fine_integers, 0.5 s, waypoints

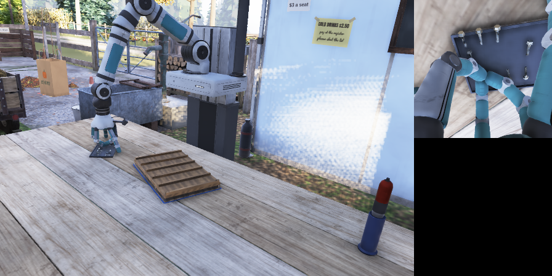R 534 -103 769, 0 0 -100, 96 -28 0, 0, tips 0 -6 133, 102 -33 138, 7 7 134, -6 6 134, -102 -33 138. Base. Camera 1206 1059 1293, -72 -60 -34, -65 75 5
53426,-10314,76855,25134,18804,-34,0,0,-604,13341,10180,-3311,13769,660,668,13415,-608,568,13410,-10160,-3270,13798,0,0,0

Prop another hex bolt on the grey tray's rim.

53561,-9604,76771,25146,18807,-30,0,0,-398,13234,10125,-3283,13827,461,569,13317,-407,370,13313,-10238,-3295,13782,-7,13,0
